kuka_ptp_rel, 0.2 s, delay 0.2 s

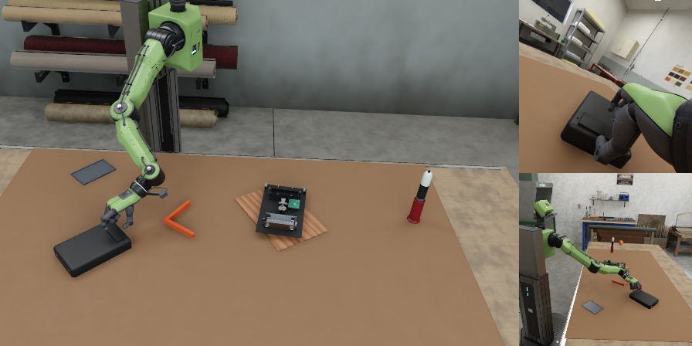R joints -2 61 57 -75 107, 263 -798 813, -11 -43 -90, -38 -81 44, 35, tips 15 13 111, 15 81 112, 6 43 74, -10 40 66. Torso joints 660. Base. Camera 1132 -1698 1953, -30 74 -60, 91 40 4

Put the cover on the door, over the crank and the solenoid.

PTP_REL {A1 1.96, A2 -0.93, A3 -2.63, A4 1.43, A5 -1.92}
GRIP(34.5)
